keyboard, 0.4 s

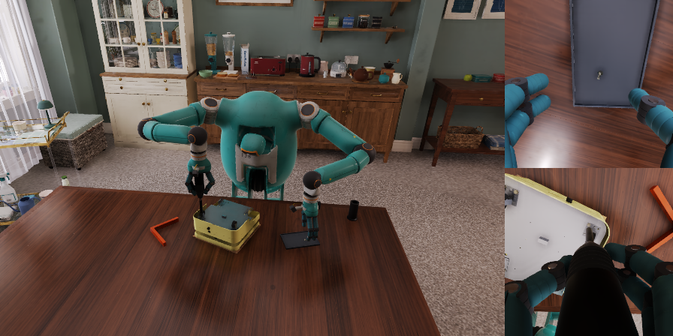R -201 689 1141, -2 100 0, -100 -2 1, 21, tips 0 -19 146, 12 22 146, -12 16 146. L 236 854 1104, 1 100 -2, -17 2 99, 76, tips 0 47 146, 12 -46 147, -12 -45 147. Base. Camera 922, 0 46 89, 100 -1 0

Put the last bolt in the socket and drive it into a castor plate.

R> x15 L> a1 r2 w7 i1
